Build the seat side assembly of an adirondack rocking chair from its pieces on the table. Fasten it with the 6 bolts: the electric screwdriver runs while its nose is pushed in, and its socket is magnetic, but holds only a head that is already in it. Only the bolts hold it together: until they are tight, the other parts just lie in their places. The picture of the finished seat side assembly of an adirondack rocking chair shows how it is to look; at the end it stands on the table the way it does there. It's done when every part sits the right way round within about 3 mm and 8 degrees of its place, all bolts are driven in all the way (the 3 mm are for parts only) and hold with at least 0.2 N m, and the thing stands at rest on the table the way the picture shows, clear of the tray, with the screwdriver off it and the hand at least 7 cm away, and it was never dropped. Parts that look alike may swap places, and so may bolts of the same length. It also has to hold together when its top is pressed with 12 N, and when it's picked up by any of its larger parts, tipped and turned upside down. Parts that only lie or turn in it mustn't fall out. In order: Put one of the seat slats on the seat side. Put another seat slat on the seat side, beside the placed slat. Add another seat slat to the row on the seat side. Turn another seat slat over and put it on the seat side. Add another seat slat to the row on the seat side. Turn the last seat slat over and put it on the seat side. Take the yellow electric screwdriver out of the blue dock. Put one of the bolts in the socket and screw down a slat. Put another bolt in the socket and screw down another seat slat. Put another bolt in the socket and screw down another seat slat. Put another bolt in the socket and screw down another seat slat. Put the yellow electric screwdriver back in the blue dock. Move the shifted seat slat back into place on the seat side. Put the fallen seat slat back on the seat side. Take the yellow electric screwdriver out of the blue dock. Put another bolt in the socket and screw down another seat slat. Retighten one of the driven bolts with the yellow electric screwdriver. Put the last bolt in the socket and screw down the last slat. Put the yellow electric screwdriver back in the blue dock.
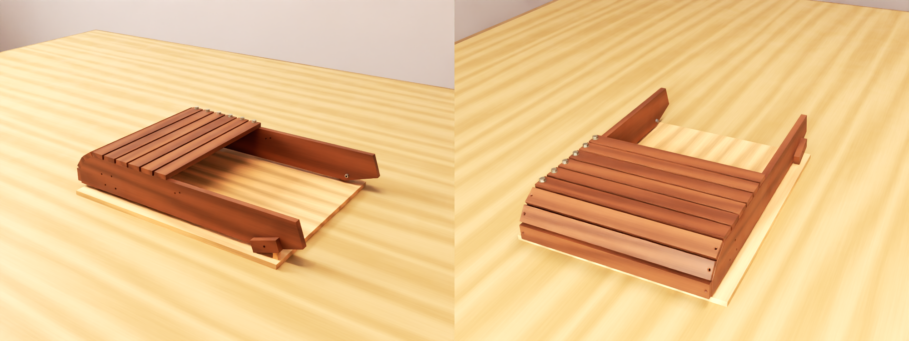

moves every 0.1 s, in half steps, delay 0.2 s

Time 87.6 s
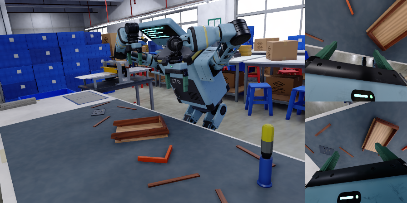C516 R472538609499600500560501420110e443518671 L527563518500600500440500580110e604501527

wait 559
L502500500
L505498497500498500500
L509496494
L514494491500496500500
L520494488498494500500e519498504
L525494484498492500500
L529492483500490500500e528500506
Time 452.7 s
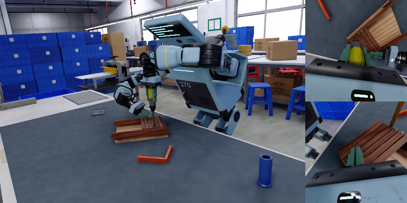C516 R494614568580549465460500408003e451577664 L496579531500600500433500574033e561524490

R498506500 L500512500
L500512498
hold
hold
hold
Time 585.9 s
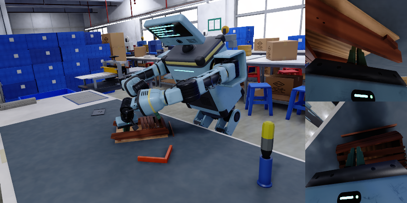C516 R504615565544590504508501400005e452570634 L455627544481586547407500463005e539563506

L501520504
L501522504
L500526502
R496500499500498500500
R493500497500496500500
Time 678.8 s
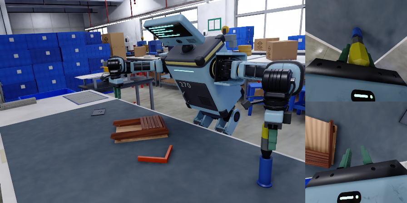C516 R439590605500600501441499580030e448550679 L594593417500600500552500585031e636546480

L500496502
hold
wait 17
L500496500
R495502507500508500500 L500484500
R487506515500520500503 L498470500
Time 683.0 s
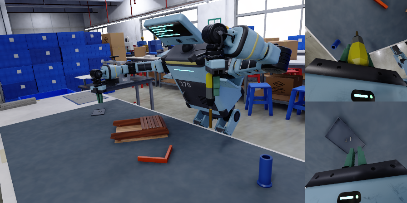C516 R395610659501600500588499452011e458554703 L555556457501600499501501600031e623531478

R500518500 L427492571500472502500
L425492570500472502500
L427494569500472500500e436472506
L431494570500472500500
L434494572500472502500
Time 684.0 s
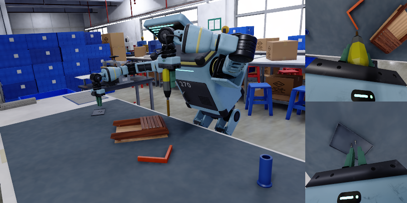C516 R393616662500600500579500439011e458555703 L516554497500600499449501586031e589517481

L455494549500482502500
L472498531500488502500
L488498513
hold
L500498500
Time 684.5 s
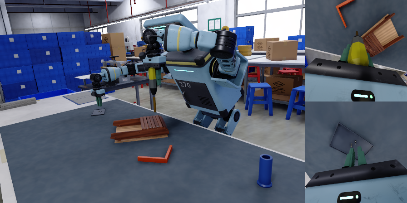C516 R393617662500600500579500439011e458555703 L502553512500600500433501574031e573513488

hold
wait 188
L503498497
L507498494
L514500487
L522500477e527500490
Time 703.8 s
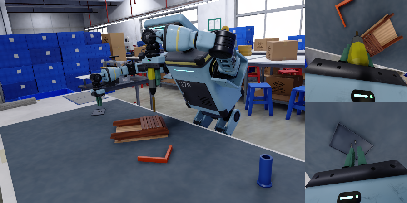C516 R393617662500600500579500439011e458555703 L502554512500600500433500575031e574513488

L534500466
L544500456
L551500450
L554502447e559512479
L556502447
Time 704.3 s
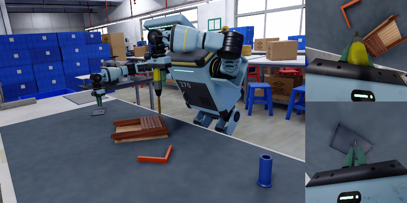C516 R393617662500600500579500439011e458555703 L509554505500600500433500575031e582514484

L556502445
L554504447
L552502448
L552502448e552514495
L554504447
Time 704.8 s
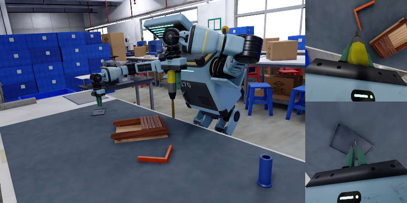C516 R393617662500600500579500439011e458555702 L526556488500600500433500575031e601521478

L554506447
L552504448500500500500
L552504448
L556504449500500498500e546514502
L556504449
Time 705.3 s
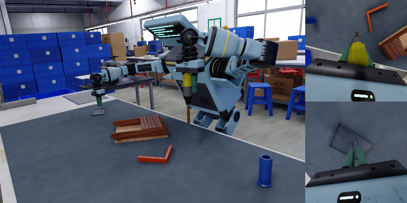C516 R393617662500600500579500439011e458555703 L539557475500600500433500575031e612525477

L554502447
L554502445
L555504443
L557502443
L556500445500500500500
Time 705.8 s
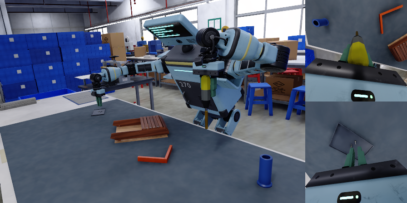C516 R393617662500600500579500439011e458555703 L554559461501600500433500575031e624530478

L554500445e524506507
L554504445
L554504447
L555502451
L553502452
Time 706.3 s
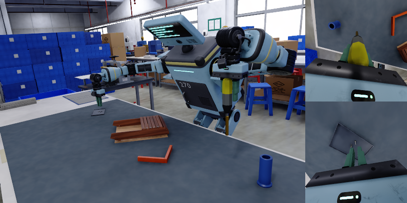C516 R393617662500600500579500439011e458555703 L570560445501600501433500575031e631534480

L552502448
L550502446500500498500
L550502448
L542502458
L532502468e502494502
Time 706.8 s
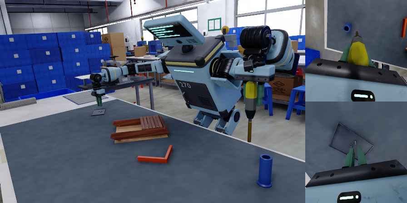C516 R393617662500600500579500439011e458555703 L584561431502600501433500575031e634536480

L520502479
L512500487
L507500494
hold
hold
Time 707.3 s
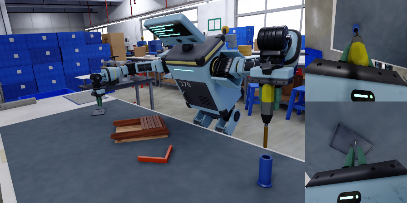C516 R393617662500600500579500439011e458555702 L592563423502600501433500575031e634536480

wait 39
L500498500
L500506498
L501514496
L501520496
L500522498
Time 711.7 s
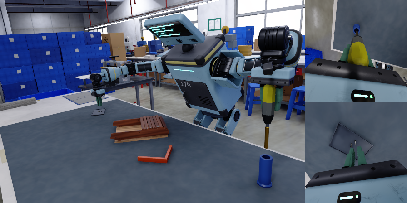C516 R393617662500600500579500439011e458555702 L593563423502600501433501575031e634536480

L498526500
L498528502
L500530500
L502532500
L500534500
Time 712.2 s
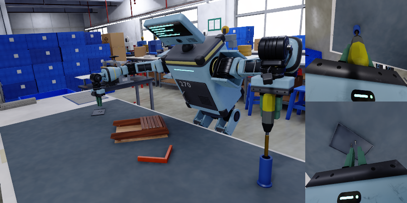C516 R393617662500600500579500439011e458555702 L593571422502600501433501575031e635538481

L500536500
L498536500
L500538500
L500538502
L500534502
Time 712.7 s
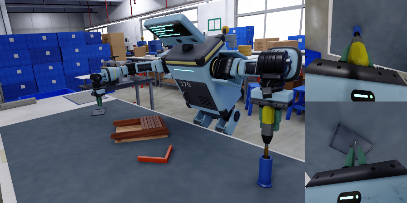C516 R393617662500600500579500439011e458555702 L593581422502600501433501575031e638541481

L500530500
L500524498
L500514500
hold
hold
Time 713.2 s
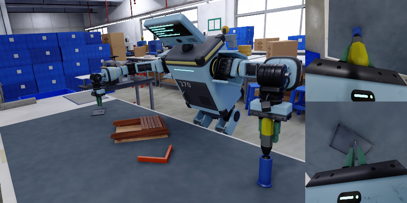C516 R393617662500600500579500439011e458555702 L593591422502600501433501575031e639544482

L500498500
L500498500
hold
L500500500
L500502500
L500502500
L500502500
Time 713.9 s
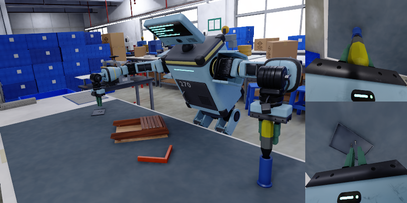C516 R393617662500600500579500439011e458555702 L593592422502600501433501575031e639544482

L502504502
L502504502
L500504500
L498504500
L500504500
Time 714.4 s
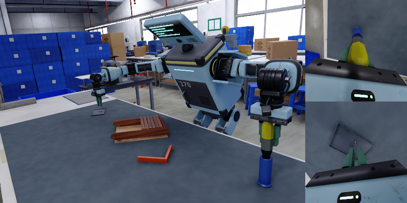C516 R393617662500600500579500439011e458555702 L593593422502600501433501575031e639544482

L500504500
L500506500
L498506498
L500498500
L498496498
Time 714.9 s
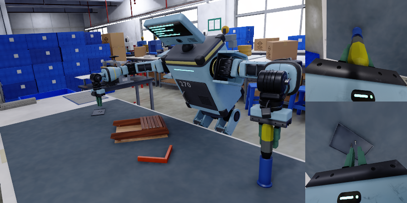C516 R393617662500600500579500439011e458555702 L593595422502600501433500575031e639545482

hold
hold
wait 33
L498498498498500502531
L498500498
L500500500500500500500
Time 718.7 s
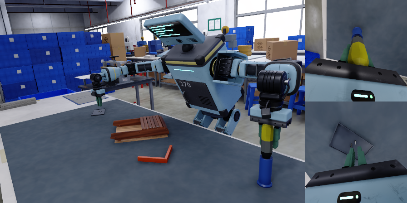C516 R393617662500600500579500439011e458555702 L593595422502600501433501575031e639545482

hold
hold
L500492500
L500478500
L500458498
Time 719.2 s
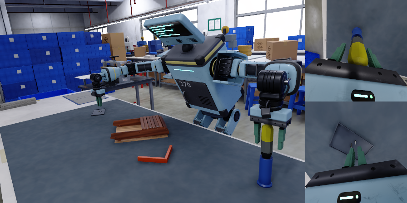C516 R393617662500600500579500439011e458555702 L593595422502600501433500575062e639545482

L500440498
L500428498
L500424498
L495430497
L488438492498500502500
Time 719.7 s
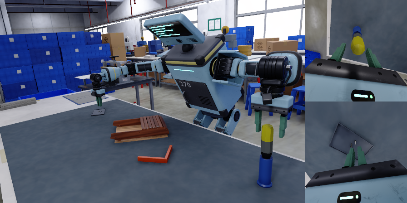C516 R393617662500600500579500439011e458555702 L593580421502600501433500575062e637541481

L487450488
L489464488
L492478493
L495492497498500500500
L500500500
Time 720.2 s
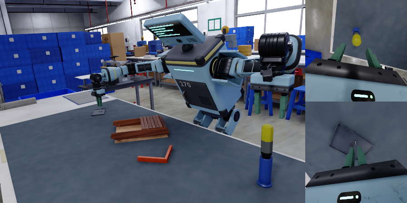C516 R393617662500600500579500439011e458555702 L590566419500600501433500575062e630537479

hold
hold
hold
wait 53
L500500500500500500503
L500506500500506500500
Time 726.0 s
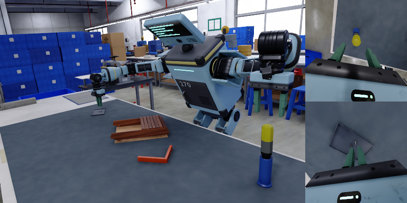C516 R393617662500600500579500439011e458555702 L590566419500600500433500575062e631537479

L500516500500514500492
L498534500500526500500
L498550500500534500500
L498560500500530500500
L500562498500518500500e513510503
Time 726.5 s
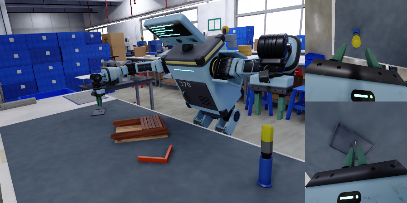C516 R393617662500600500579500439011e458555702 L590569419500600500442501581057e632538479

L501562496500508500500
L499562494
L500554498500500502503
L498536500
L498522502500500500496
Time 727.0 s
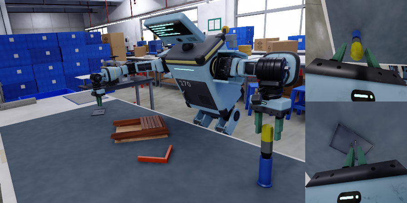C516 R393617662500600500579500439011e458554702 L590586418501600500455500589057e635542480

L498512502
L500508500
L500506500500500500460
L500502500500500500460
L500500500500500500460
